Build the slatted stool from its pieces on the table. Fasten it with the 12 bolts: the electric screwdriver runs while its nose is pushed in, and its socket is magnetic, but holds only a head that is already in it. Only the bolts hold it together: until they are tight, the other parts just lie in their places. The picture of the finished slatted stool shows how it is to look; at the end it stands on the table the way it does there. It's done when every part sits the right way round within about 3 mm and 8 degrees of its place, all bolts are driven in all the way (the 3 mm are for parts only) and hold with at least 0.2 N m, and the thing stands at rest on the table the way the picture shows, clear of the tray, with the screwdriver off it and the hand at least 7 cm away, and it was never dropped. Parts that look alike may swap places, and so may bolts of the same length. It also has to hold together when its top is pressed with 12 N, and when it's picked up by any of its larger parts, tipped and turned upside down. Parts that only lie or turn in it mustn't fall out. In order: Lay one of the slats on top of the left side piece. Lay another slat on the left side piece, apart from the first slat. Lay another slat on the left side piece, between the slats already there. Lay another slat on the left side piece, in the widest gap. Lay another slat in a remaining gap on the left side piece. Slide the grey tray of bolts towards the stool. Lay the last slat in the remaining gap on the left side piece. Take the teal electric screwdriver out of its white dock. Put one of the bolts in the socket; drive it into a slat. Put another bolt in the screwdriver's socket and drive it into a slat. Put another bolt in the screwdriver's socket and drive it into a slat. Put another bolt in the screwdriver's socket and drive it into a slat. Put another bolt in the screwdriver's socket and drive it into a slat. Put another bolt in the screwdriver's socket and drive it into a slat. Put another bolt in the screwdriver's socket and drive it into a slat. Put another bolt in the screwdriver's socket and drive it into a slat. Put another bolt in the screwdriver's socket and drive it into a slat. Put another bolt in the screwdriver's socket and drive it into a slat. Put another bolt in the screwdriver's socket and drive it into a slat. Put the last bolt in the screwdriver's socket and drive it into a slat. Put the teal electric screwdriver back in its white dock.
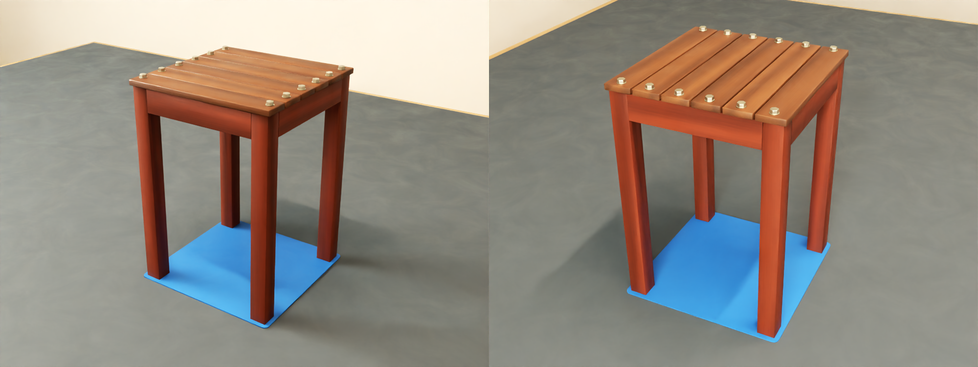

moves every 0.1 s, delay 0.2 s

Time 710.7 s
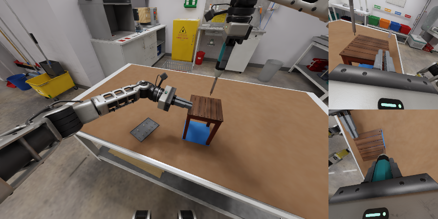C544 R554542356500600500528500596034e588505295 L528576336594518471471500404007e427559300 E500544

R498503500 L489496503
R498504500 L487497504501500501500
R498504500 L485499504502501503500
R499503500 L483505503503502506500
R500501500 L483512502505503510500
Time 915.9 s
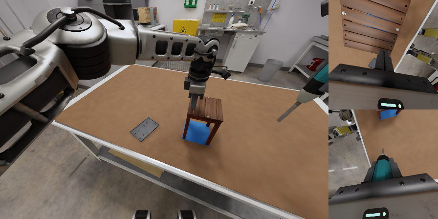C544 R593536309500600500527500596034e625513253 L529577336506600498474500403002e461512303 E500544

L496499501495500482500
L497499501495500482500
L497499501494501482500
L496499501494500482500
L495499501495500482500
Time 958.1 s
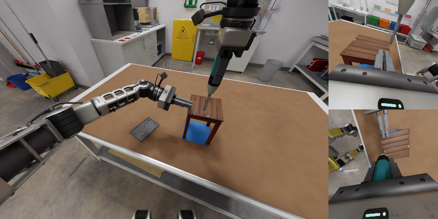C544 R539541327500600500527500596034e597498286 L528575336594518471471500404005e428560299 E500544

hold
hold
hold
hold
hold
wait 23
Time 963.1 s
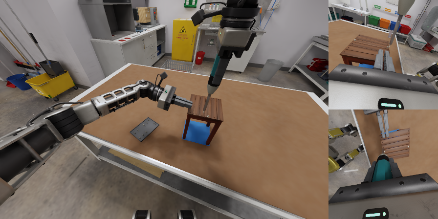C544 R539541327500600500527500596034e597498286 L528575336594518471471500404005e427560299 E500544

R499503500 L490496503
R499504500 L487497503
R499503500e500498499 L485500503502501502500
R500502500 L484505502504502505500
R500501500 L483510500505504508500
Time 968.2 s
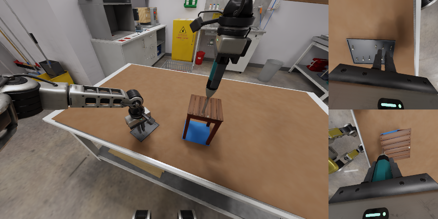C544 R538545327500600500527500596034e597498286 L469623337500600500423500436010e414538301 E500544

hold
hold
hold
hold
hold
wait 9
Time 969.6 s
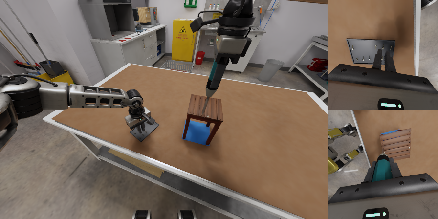C544 R538545327500600500527500596034e597498286 L469623337500600500423500436010e414538301 E500544

hold
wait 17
R500501500
R501501500500500501500
R501501500
hold
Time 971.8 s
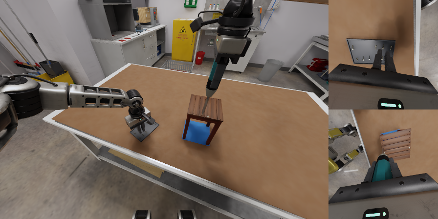C544 R539545328500600500527500596034e597499286 L469623337500600500423500436010e414538301 E500544

hold
hold
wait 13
R500501500
R500503500
hold
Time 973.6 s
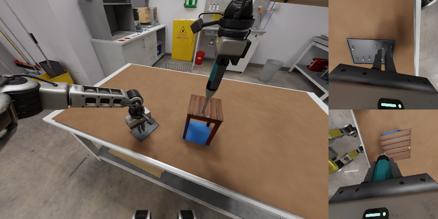C544 R539546328499600500527500596034e598499286 L469623337500600500423500436010e414538301 E500544

hold
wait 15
R500501500
R500505500e501507503
R500507500
R500505500
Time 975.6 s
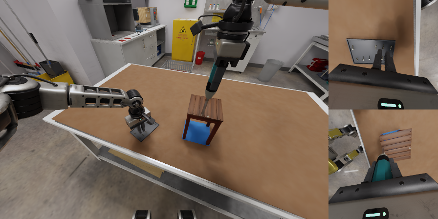C544 R539547328499600500527500596034e598501287 L469623337500600500423500436010e414538301 E500544

hold
hold
hold
hold
hold
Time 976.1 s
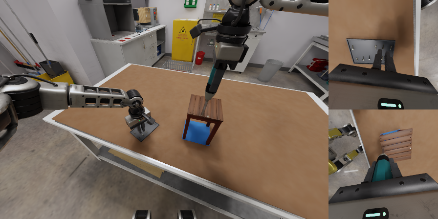C544 R539548328500600500527500596034e598501287 L469623337500600500423500436010e414538301 E500544

hold
hold
hold
hold
hold
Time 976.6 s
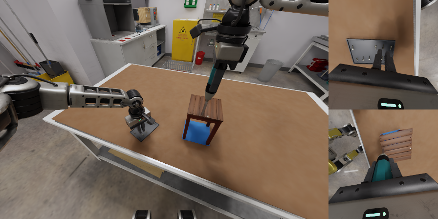C544 R539548328500600500527500596034e598501287 L469623337500600500423500436010e414538301 E500544

hold
hold
hold
hold
hold
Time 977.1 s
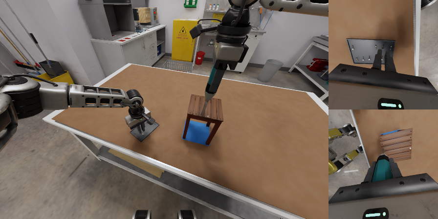C544 R539548328500600500527500596034e598501287 L469622337500600500423500436010e414538301 E500544

hold
hold
hold
hold
hold
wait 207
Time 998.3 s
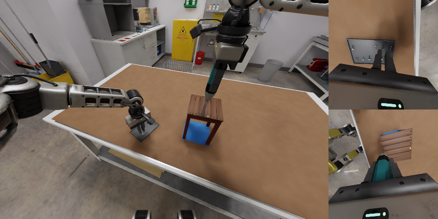C544 R539548328500600500527500596034e598501287 L469622337500600500423500436010e414538301 E500544

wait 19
R500503500 L500499500
R500504500 L500497500
L500494501
R500504500 L500490501
L500487501
R500505501 L499485501
L500485500
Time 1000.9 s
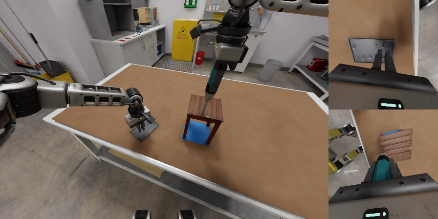C544 R539549328500600500527500596034e598502287 L469618337500600500423500436010e414536301 E500544

L500487500
R499505500 L500492500500492500500
L500497500500475500500
L500499500500461500500
L500500500500456500500
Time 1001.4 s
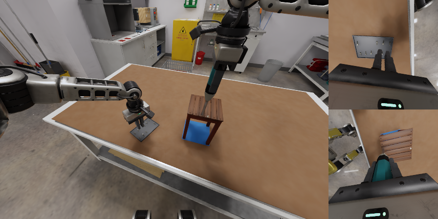C544 R539549328500600500527500596034e598502288 L469613337500600500429500429010e412533301 E500544

R500504500 L500500500500456500500
L500500500500456500500e501498500
Re502504501 L500501500500456500500
L501501501500456500500e501499501
Re500506500 L500502500500456500500
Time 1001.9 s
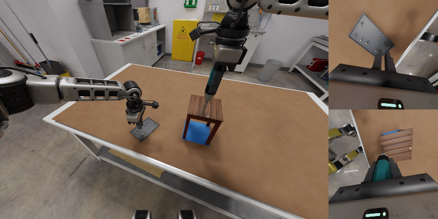C544 R539549328500600500527500596034e598501288 L469612337500600500502500400010e412533300 E500544

L500498501500457500500
L500500500500457500500
L500501501500456500500
L500500501500456500500
L500500500500456500500
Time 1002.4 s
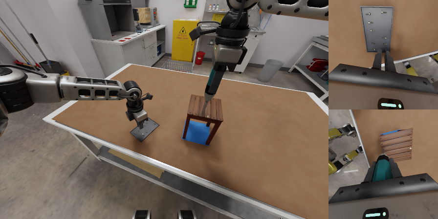C544 R539549328500600500527500596034e598502288 L469613337500600500574500432010e413533301 E500544

L500501500500463500500
L500502500500478500500
L500503500500488500500
L501504499500489500500
L502505499500486500500
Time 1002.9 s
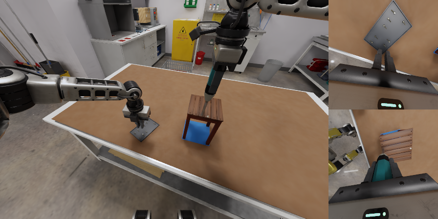C544 R539549328500600500527500596034e598502288 L469613337500600500599500487010e412534301 E500544

L502506499500483500500
L502507499500481500500
L501507499500481500500
L501507498500481500500
L501507498500481500500
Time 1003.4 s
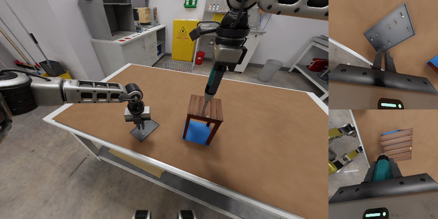C544 R539549328500600500527500596034e598502288 L470616336500600500599500517010e413536301 E500544

L502507498500481500500
L502506498500480500500
L502506498500480500500
L502507499500481500500
L502507499500482500500
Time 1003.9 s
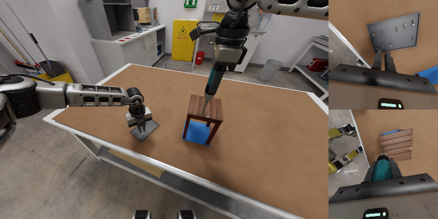C544 R539549328500600500527500596034e598502288 L471620335500600500586500551010e414538301 E500544

L502506499500483500500e503501501
L502506499500486500500
L501507500500490500500
L500508499500494500500
L500507499500497500500
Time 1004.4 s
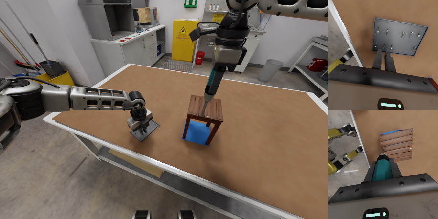C544 R539550328500600500527500596034e598503288 L472624334500600500566500575010e415540301 E500544

L500506500
L500505501
L500504500
hold
L500501500
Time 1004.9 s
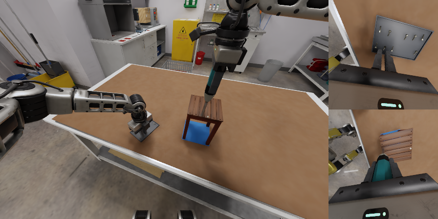C544 R539550328500600500527500596034e598503288 L472627334500600500564500577010e416542301 E500544

hold
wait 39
L500500500499500499500
L500500500498500497503
L500500500496501495503
L500500500494502493497
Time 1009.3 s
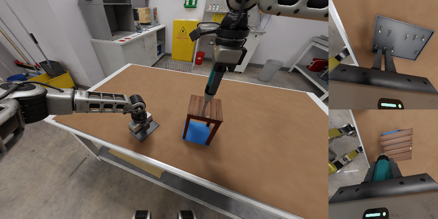C544 R539550328500600500527500596034e598503288 L472627334502600498564500577012e415542301 E500544

L501499500492502492500
L501499500491503491500
L500500500492503490500
L500500500492502490500
L500499500493502492500
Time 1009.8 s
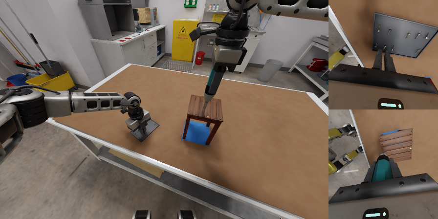C544 R539550328500600500527500596034e598503288 L472627334519597483567500574008e413546299 E500544

L501498500495501494500
hold
L500500500499500499500
hold
hold
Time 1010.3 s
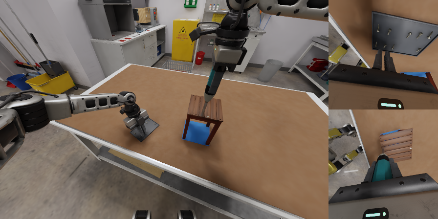C544 R539550328500600500527500596034e598503288 L472626334526594476568500573008e412548298 E500544

hold
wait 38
L500501501500501500500
L500505501500504500500
L500510500500508501500
L499513500500510501500
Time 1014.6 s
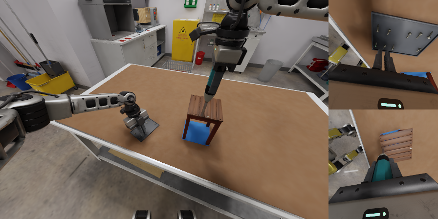C544 R539550328500600500527500596034e598503288 L473628334524594475571500570008e413549298 E500544

L499509500500507500500
L500504499
L500501500
hold
hold
hold
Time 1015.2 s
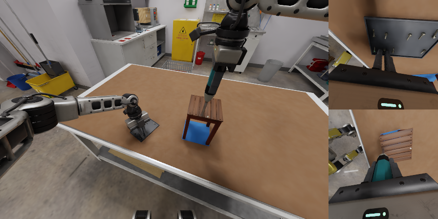C544 R539550328500600500527500596034e598503288 L472630334522594474577500564008e416550299 E500544

hold
hold
hold
hold
hold
hold
hold
hold
hold
L500501500500500500492
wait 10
L500500500
L500499500
L500496501
L500495501501500501500
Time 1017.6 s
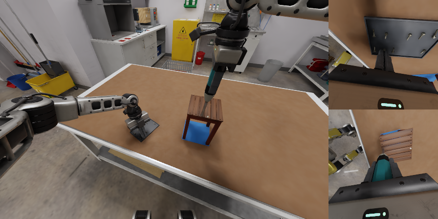C544 R539550328500600500527500596034e598503288 L472630334522594474577500564002e416550299 E500544

L500495501503500502500
L499496501505500504500
L498498502508500507500
L499500502510500509500
L498501502511500509500
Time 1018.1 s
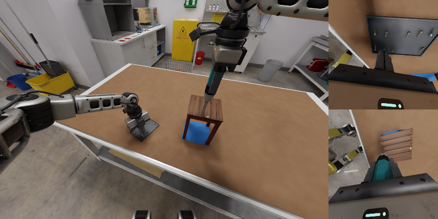C544 R539550328500600500527500596034e598503288 L472628334518596479577500564002e414547299 E500544

L498501503511500509500
L498503502509500508500
L500503502507501506500
L500502501504500503500
hold
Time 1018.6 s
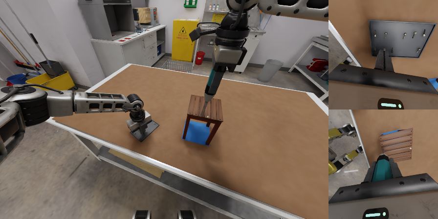C544 R539550328500600500527500596034e598503288 L471629335502600497577500564002e416543301 E500544

L499500500500500500500
hold
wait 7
L500501500
L500504500
L500507500
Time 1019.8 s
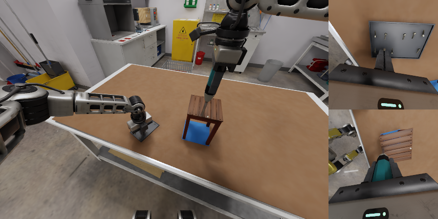C544 R539550328500600500527500596034e598503288 L471629335500600500577500564002e415543301 E500544

L500506500
hold
hold
hold
hold
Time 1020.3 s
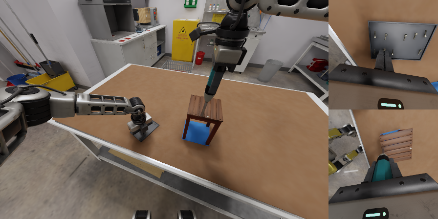C544 R539550328500600500527500596034e598503288 L471631335500600500577500564002e416544301 E500544

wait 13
L500502500500500500514
L500502500500500500506
hold
hold
hold
hold
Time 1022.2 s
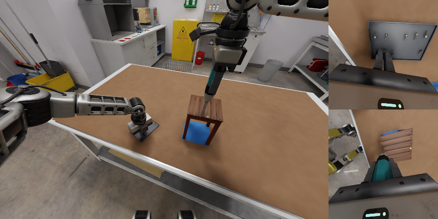C544 R539550328500600500527500596034e598503288 L471631335500600500577500564006e416544301 E500544

L499500502
L498500503
L498500503
L498501502
hold
L500501500
L500501500500500500495
